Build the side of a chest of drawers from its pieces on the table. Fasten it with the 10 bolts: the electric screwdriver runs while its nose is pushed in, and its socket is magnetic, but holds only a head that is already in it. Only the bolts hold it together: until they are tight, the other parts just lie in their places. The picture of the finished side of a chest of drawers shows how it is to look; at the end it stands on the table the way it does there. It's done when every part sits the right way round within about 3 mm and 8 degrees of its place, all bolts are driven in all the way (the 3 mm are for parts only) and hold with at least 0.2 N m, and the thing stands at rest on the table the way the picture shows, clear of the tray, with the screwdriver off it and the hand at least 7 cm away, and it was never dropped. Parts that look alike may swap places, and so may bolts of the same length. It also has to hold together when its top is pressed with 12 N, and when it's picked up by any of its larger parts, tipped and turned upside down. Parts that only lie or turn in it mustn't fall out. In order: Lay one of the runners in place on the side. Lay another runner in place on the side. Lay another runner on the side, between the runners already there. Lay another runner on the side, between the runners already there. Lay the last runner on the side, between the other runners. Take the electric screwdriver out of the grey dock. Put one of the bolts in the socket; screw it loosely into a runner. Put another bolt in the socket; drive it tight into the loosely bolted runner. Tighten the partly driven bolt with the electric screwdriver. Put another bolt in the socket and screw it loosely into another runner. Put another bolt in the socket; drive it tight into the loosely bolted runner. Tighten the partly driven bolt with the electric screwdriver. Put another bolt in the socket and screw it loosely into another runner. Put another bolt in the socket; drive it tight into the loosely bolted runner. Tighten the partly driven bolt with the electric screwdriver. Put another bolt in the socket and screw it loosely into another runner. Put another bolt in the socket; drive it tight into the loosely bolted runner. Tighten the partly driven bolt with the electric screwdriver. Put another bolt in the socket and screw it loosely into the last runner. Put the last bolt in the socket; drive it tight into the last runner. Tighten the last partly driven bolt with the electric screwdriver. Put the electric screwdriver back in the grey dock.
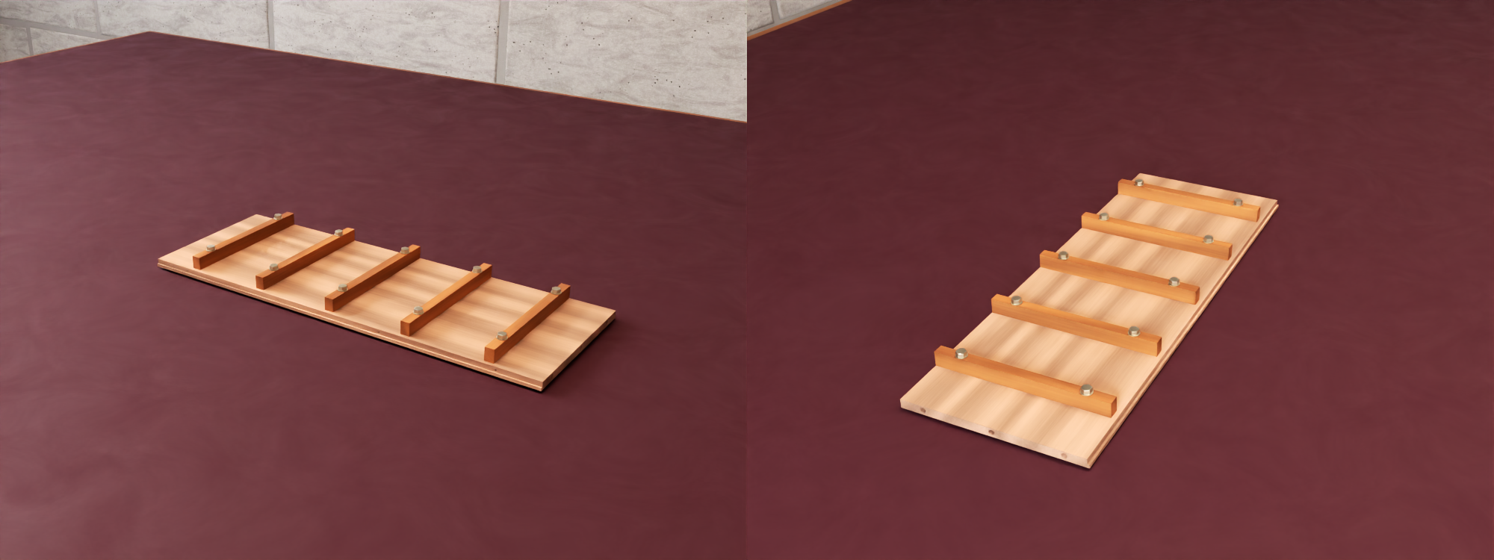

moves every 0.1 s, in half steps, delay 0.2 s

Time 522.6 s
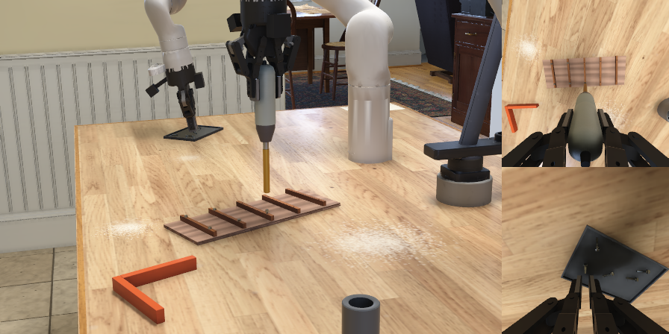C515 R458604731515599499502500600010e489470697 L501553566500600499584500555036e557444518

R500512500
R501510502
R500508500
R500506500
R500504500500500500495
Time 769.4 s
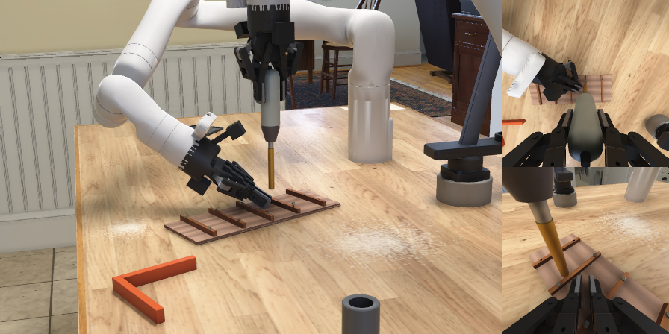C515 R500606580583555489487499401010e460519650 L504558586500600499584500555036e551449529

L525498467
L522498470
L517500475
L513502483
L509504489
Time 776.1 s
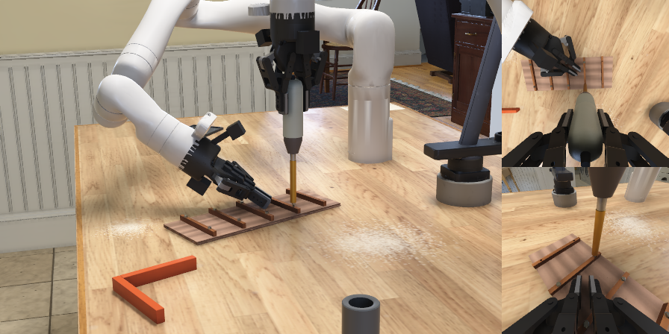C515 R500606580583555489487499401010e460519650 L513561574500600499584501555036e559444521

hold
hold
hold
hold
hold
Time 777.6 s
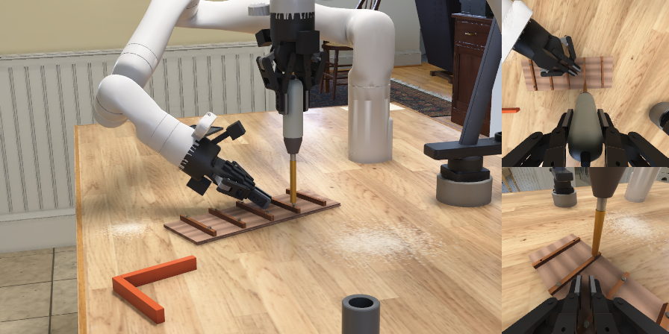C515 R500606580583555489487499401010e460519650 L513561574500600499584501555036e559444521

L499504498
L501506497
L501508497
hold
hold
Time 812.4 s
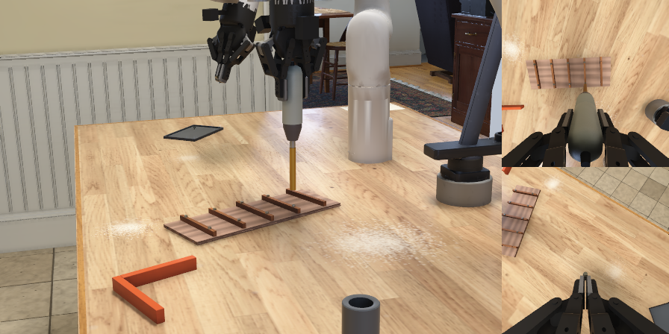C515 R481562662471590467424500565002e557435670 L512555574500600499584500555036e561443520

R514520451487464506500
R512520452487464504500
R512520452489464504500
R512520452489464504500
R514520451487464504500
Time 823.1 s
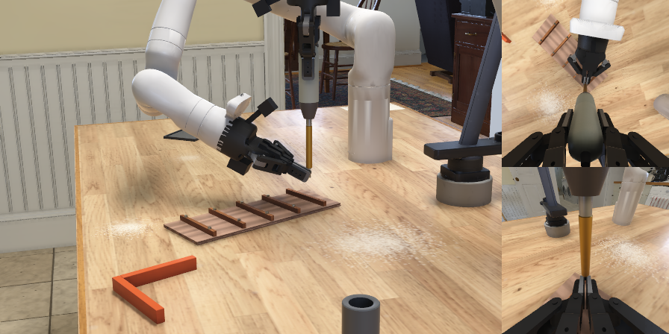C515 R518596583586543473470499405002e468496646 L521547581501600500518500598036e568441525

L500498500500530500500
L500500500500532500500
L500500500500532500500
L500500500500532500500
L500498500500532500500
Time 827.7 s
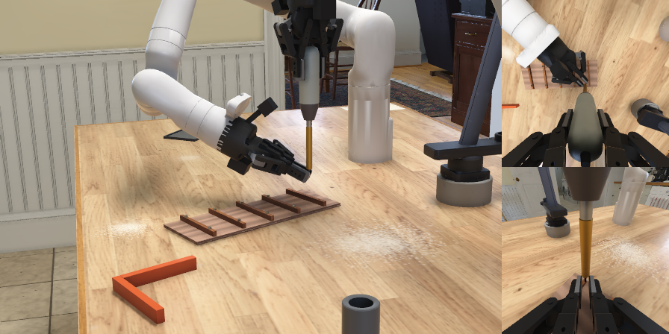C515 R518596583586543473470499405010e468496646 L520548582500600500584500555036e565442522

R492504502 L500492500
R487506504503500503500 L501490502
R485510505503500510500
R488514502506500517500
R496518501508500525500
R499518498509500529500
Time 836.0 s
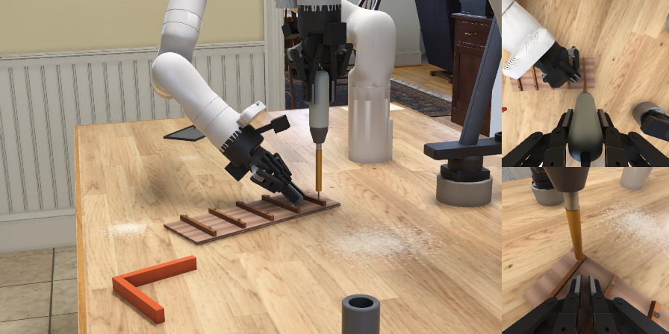C515 R515606584571566478470500405010e475486641 L525558583500600500584500555036e563443524

hold
hold
hold
hold
hold
hold
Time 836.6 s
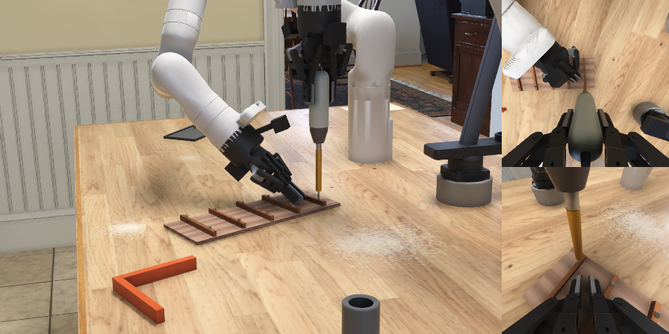C515 R515606584571566478470500405010e475486641 L525558583500600500584500555036e563442524

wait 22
L500500500
L500498500
L500496500
L501494502
L501494502
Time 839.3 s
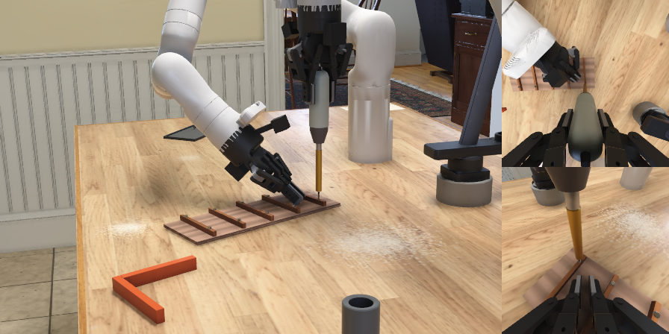C515 R515606584571566478470500405010e475486641 L525558583500600500584500555036e563442524

hold
hold
L499500503
hold
L500502500
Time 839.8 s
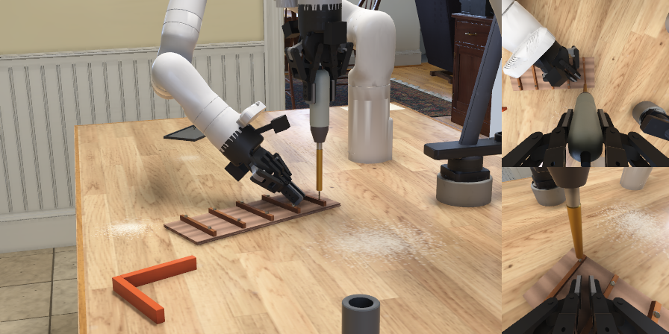C515 R515606584571566478470500405010e475486641 L525558583500600499584500555036e564442524

hold
L500500500
hold
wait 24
L499502498
L499504496
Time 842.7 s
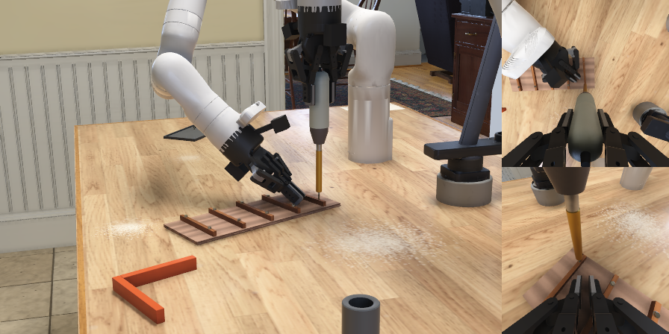C515 R515606584571566478470500405010e475486641 L525559583500600500584500555036e563443524

L501506496
L501504497
L501502497
L499500498
L500500500
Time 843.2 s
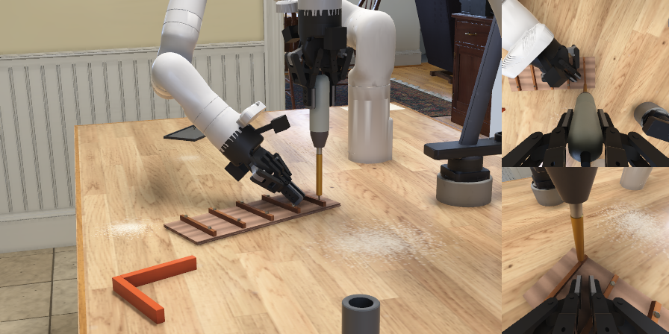C515 R515606584571566478470500405010e475486641 L525560582500600500584500555036e563443524

L502500499
L501500502
L499500503
hold
L497500499
L499498496
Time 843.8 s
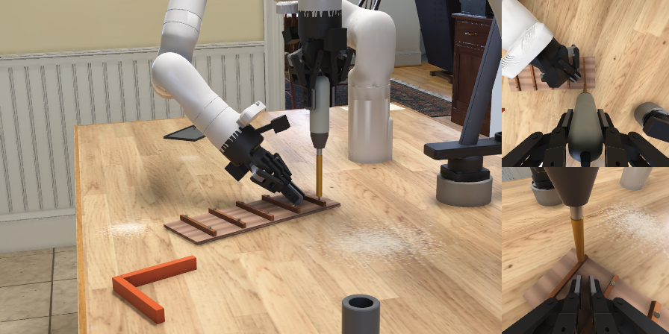C515 R515606584571566478470500405010e475486641 L525561582500600500584500555036e563443524

L503498495
L504500499
L503500503
hold
L499498503
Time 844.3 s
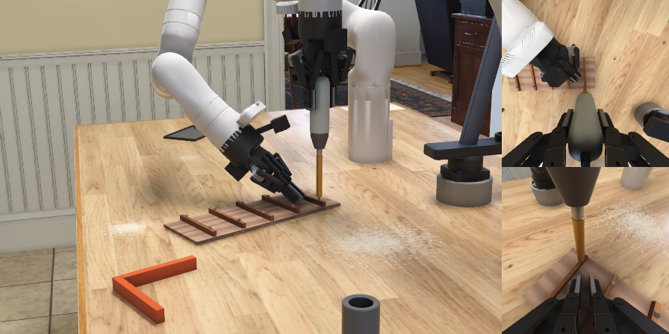C515 R515606584571566478470500405010e475486641 L525561582500600500584500555036e563443524

L498500501
L499500498
hold
hold
hold
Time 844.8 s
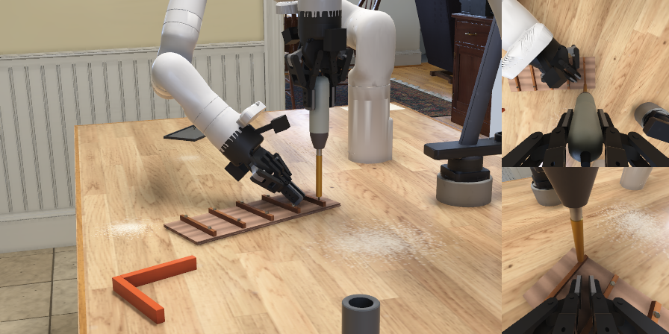C515 R515606584571566478470500405010e475486641 L525561582500600500584500555036e563443524

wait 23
L501502497
L501506497
L501508497
L501508497
L501508497
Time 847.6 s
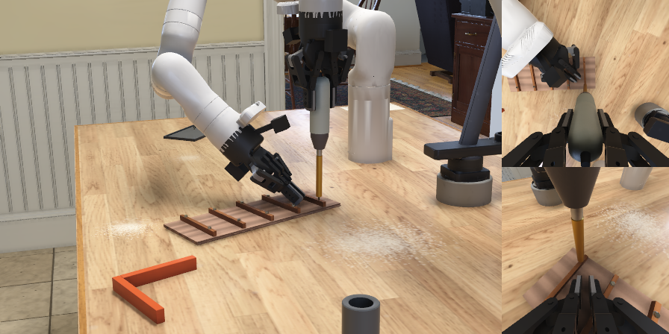C515 R515606584571566478470500405010e475486641 L525561582499600500584500555036e563443524

hold
hold
hold
L502508499
hold
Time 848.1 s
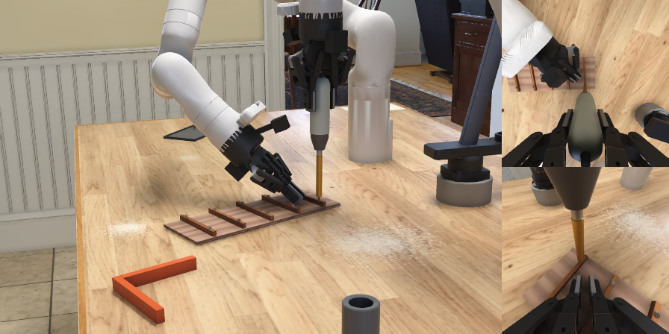C515 R515606584571566478470500405010e475486641 L525561582499600500584500555036e563443524

hold
L501506497
hold
hold
hold
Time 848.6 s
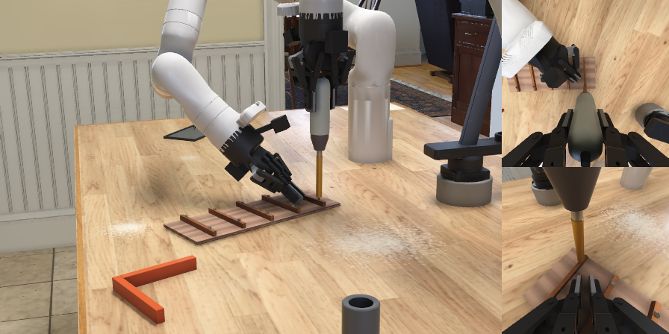C515 R515606584571566478470500405010e475486641 L525562582499600500584500555036e563443524

hold
L500506500
hold
hold
hold
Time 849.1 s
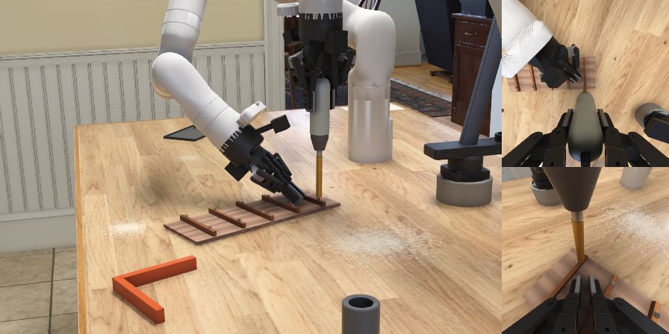C515 R515606584571566478470500405010e475486641 L525562582500600500584500555036e563443524

hold
hold
hold
hold
hold
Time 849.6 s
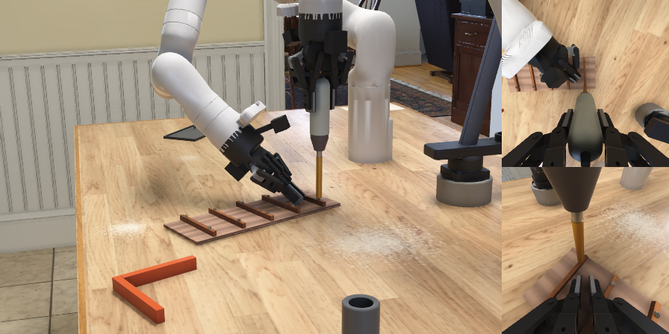C515 R515606584571566478470500405010e475486641 L525562582500600500584500555036e563443524

hold
hold
hold
hold
hold
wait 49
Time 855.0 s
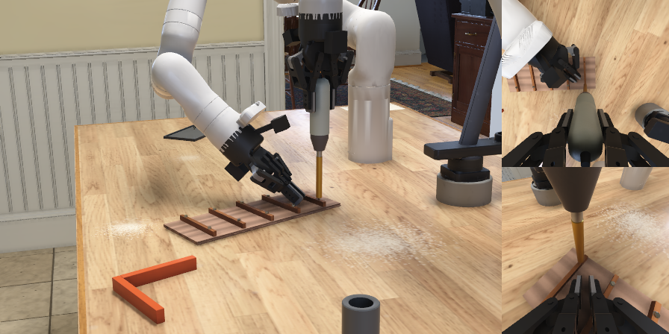C515 R515606584571566478470500405010e475486641 L525562582500600500584500555036e563443524

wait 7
L500500500
L498492501
L498486501
L500476500
L500470500
L500472500
R499500503 L498476501
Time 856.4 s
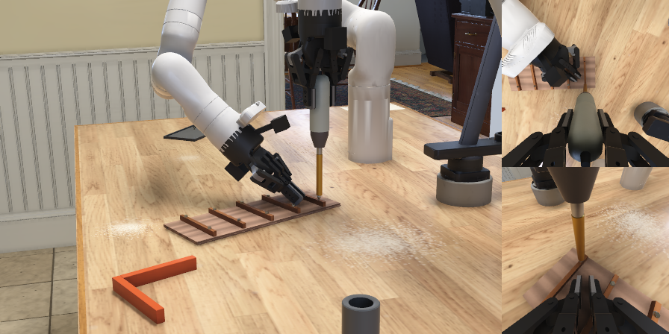C515 R515606584571566478470500405010e475486641 L525559582500600500584500555036e563442524

R497486503 L498476501
R487462506e520468508 L500484500
R475440508 L499488503
R459438515501504502500
R447450526501508502500 L500494500
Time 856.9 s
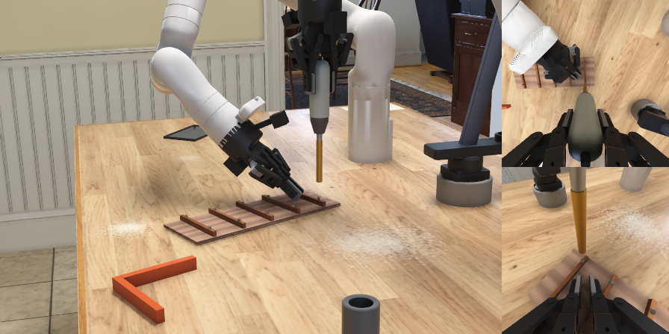C515 R514603585571567478470500405010e477483642 L525553582500600500584500555036e566441522

R452462534501518502500
R469472540501528504500
R480478542504534505500
R483480543504536505500
R483480545504538505500
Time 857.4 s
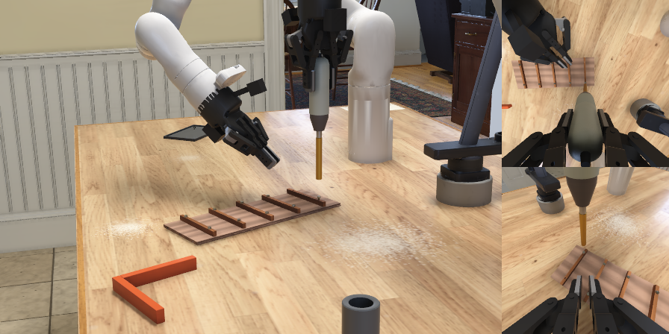C515 R503590592566569469458500409010e483472653 L525553582500600500584500555036e566441522

R483480545504538505500e550452549
R484480543504538505500
R486482542504536505500
R487480544506536504500
R485480545506538504500
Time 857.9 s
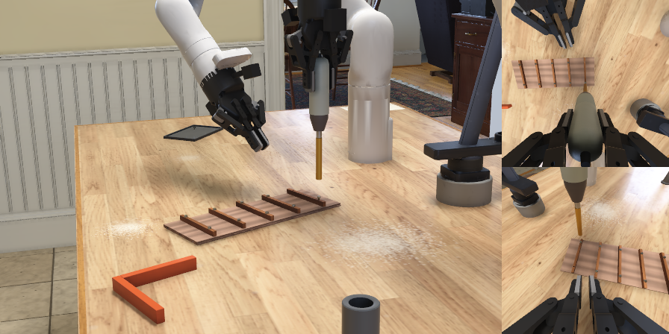C515 R498585604548573452429500429010e495459668 L525553582500600500584500555036e566441522

R483480545506538504500
R485480545506536504500
R487480544507536502500
R487480544507536502500
R485480545507538502500
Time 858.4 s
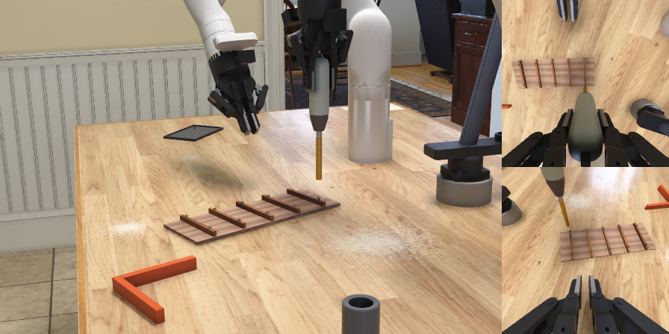C515 R495579616526578443409500458010e511449677 L525553582500600500584500555036e566441522

R485480545507538502500
R488482546506536500500
R487480544506536500500
R485480545509536501500
R485482545508536499500
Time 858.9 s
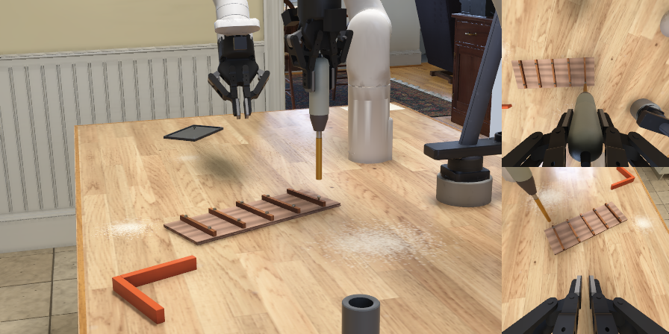C515 R491574628505581442400500492010e528441678 L525553582500600500584500555036e566441522

R486482547508538498500
R486480547506538500500
R484478547508536499500
R486478547508536498500
R486478547508538498500
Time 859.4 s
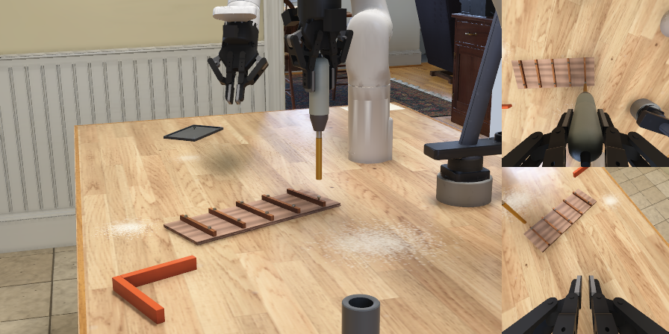C515 R487569641486585449404500527010e545437674 L525553582500600500584500555036e566441522

R488482546507538496500
R488482546505536496500
R486482547507536496500
R486482547507536496500
R485484545507536496500
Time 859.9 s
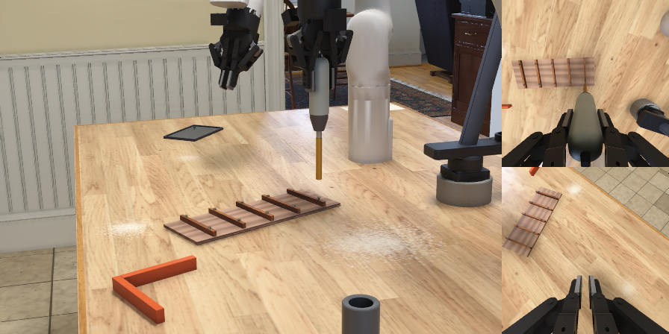C515 R484563653473588462419500558010e558435670 L525553582500600500584500555036e566441522

R485492545504536494500
R486502547504536494500
R488512548504536494500
R488518548504536494500
R488522546504536494500
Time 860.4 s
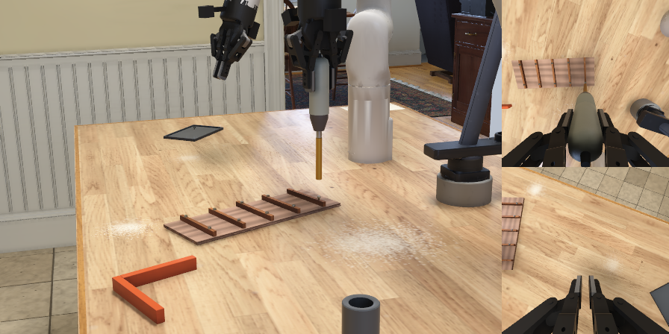C515 R480560664467591475440501580010e562435668 L525553582500600500584500555036e566441522

R488522546504538492500
R490522545504538492500
R488522546504536494500
R490524545502536493500
R488522546502538493500
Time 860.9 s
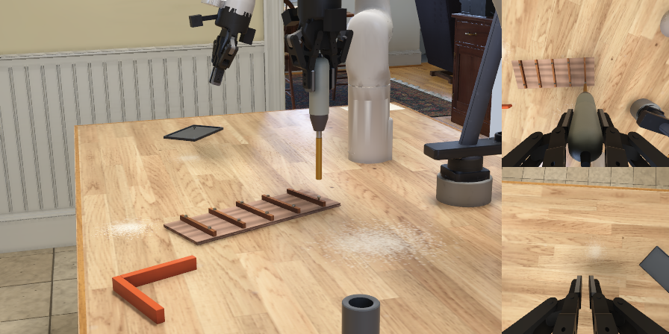C515 R477565677467594489471501596010e556435670 L525553582500600500584500555036e566441522

R488522546502538493500
R490522545502536493500
R490522545500536494500
R490522545500538494500
R488522546499538492500
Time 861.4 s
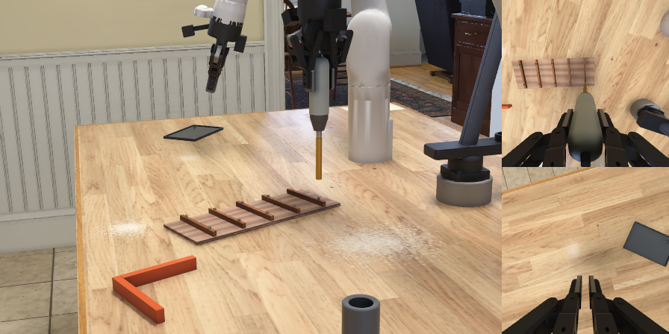C515 R474571689472596501506501600010e545437673 L525553582500600500584500555036e566441522

R488522546499536492500
R488522546498536494500
R490522545498538494500
R490520545498538494500
R489520544496536495500
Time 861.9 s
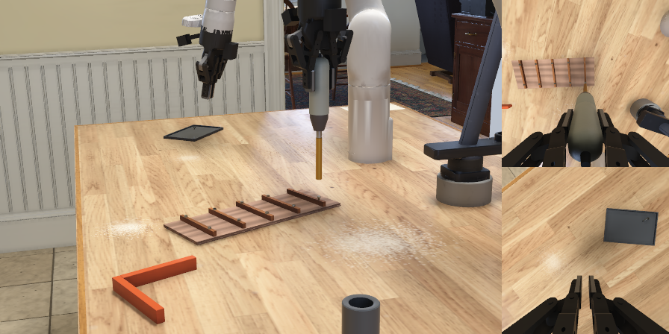C515 R471577701480598508540500592010e531440675 L525553582500600500584500555036e566441522

R488522546496536495500
R488522546496538493500
R487522544494538496500
R490522545494536496500
R490522545494536496500
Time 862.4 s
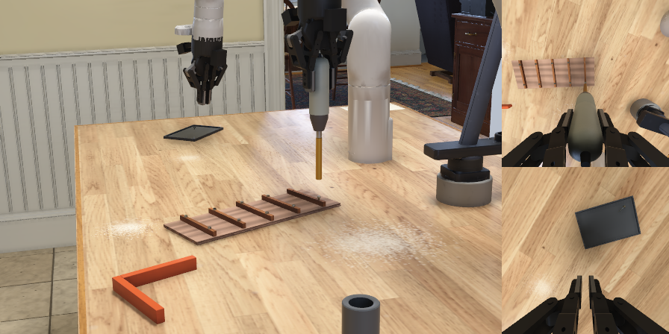C515 R467584715490599510572500570010e517446678 L525553582500600500584500555036e566441522

R487520544495536497500
R488522546495536497500
R488524546493538498500
R487524544493538498500
R488522546493536498500
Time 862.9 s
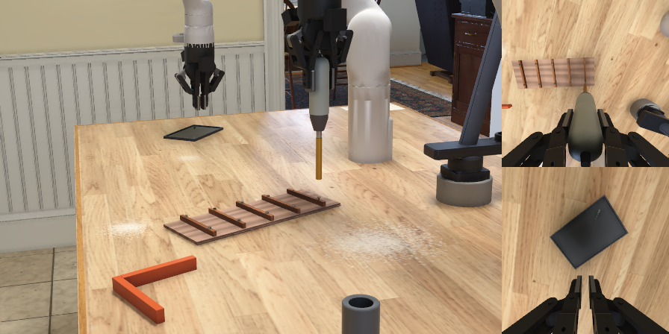C515 R463589727497600508591500541010e505453684 L525553582500600500584500555036e566441522

R486524547493532498500
R486528553496528499500
R486532553498518501500
R487532550498508501500
R490526539
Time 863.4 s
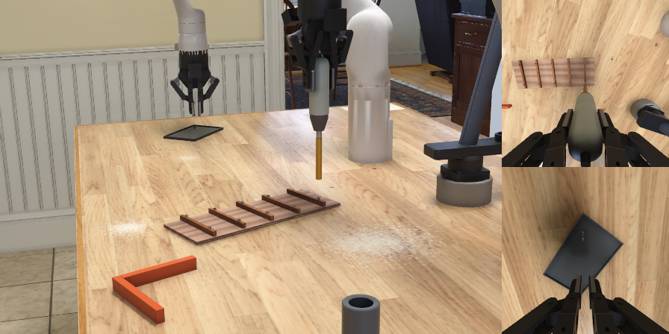C515 R459596740500600502599500510010e495463693 L525553582500600500584500555036e566441522

R493516525
R496508514
hold
hold
hold
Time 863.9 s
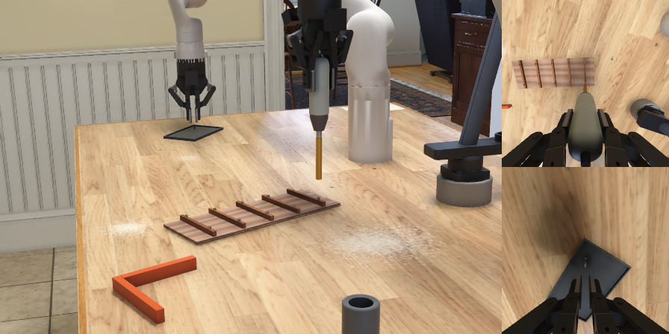C515 R457602749500600501600500507010e491470701 L525553582500600500584500555036e566441522

hold
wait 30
R501500502498502501500
R499502503494502500500
R500506506487504498500
R499508509479504499500
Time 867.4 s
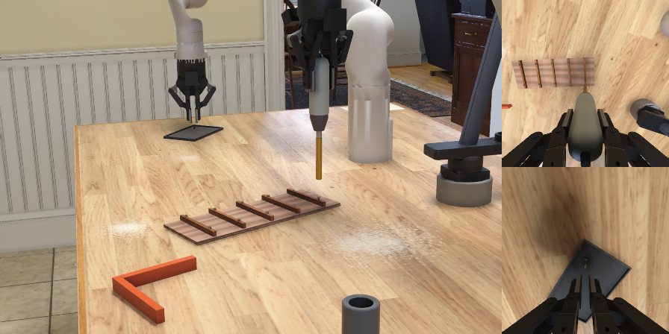C515 R457602749500600501600500506010e491470701 L525553582500600500584500555036e566441522

R499510515475506500500
R499512515473506500500
R499514509477506501500
R499514504
R498512501496500499500
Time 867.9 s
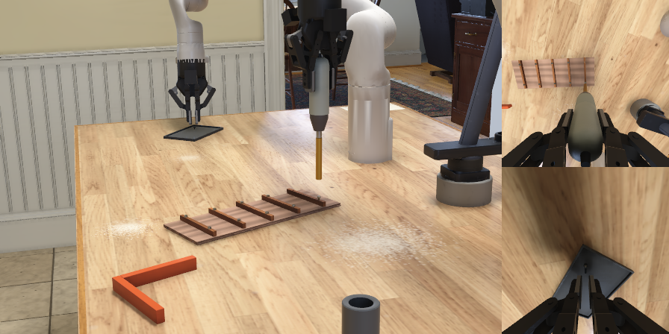C515 R457604752500598482600500502010e491478715 L525553582500600500584500555036e566441522

R499510498
R501508502
R500506500
R500506500
R500504500500500500495
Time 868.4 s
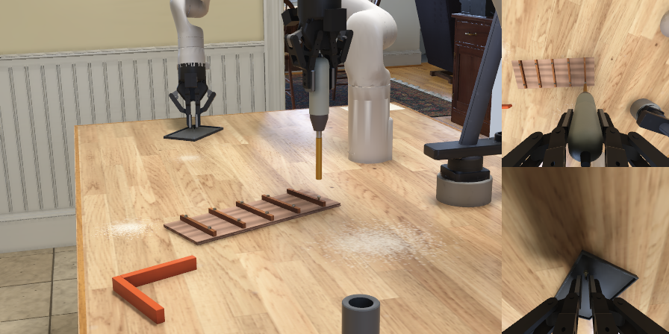C515 R457607752501597477600500501010e491483719 L525553582500600500584500555036e566441522

R500504500500500500495
R500504500500500500495
hold
R501504497
hold
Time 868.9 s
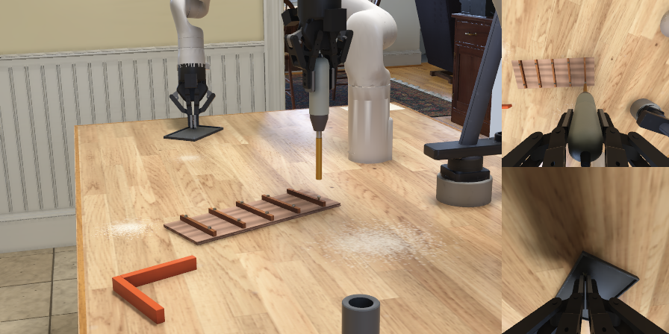C515 R456607752500597477600500501002e491483720 L525553582500600500584500555036e566441522

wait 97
R502502499
R502492499
R502476499500500500500
R499448498503498501500
R498432494503494501500
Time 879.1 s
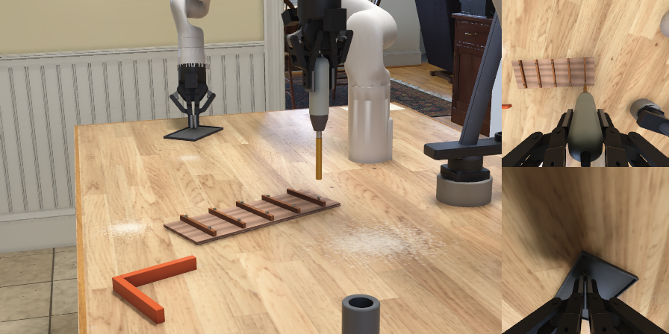C515 R457607752501597477600500501002e491483719 L525553582500600500584500555036e566441522

R503440482504486501500
R510458472506476500500
R510472459508468499500
R511478456511466501500
R510482453511464503500
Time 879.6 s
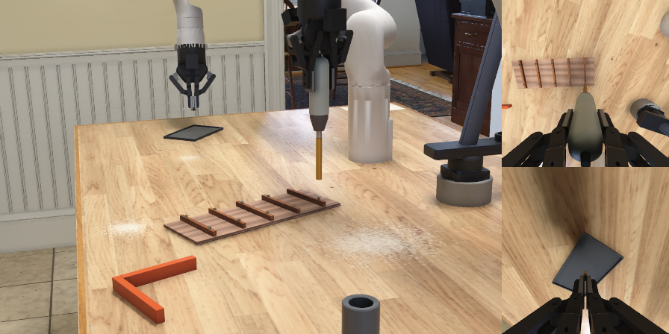C515 R457594750501598480600501508002e495472712 L525553582500600499584500555036e566441522

R511482456511464503500
R509480457511464503500
R509480457510464505500
R509480455510464505500
R511482456510464505500
